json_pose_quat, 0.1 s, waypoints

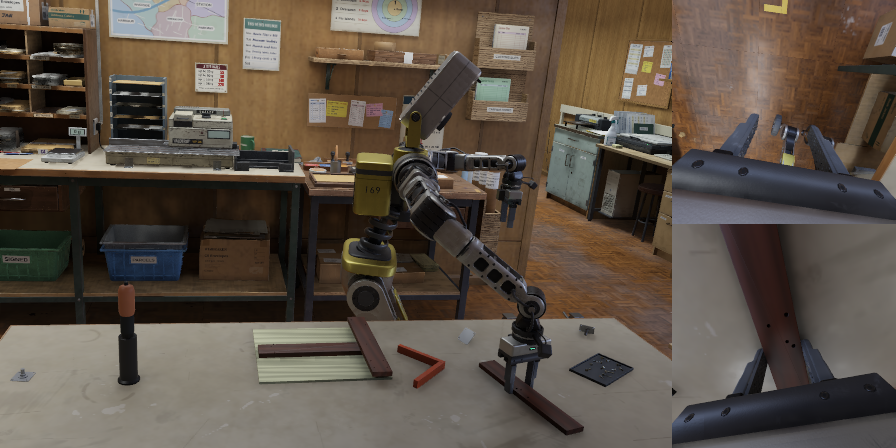R 296 -591 775, 1 0 -100, -90 -45 -1, 48. L 421 261 943, 0 -1 -100, 10 -100 1, 68. Base. Camera -113 -1923 1515, -3 96 -28, 100 5 6
{"right": {"position": [0.296, -0.591, 0.775], "rotation": [0.004, -0.850, 0.527, -0.004], "gripper": 0.048}, "left": {"position": [0.421, 0.261, 0.943], "rotation": [0.004, 0.999, 0.048, 0.001], "gripper": 0.068}, "base": [0.000, 0.000, 0.000]}

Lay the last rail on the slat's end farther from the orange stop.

{"right": {"position": [0.296, -0.592, 0.781], "rotation": [-0.002, -0.852, 0.524, -0.002], "gripper": 0.037}, "left": {"position": [0.422, 0.260, 0.943]}, "base": [0.001, 0.000, 0.000]}
